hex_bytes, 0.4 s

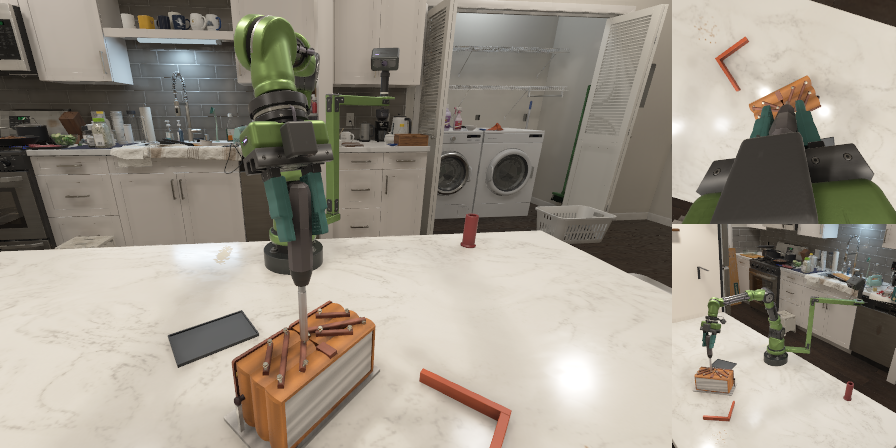R -40 133 366, 19 94 -29, -84 0 -54, 33. Camera 417, 0 33 94, 100 0 0

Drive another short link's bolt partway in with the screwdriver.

8068137D981A81C808C15
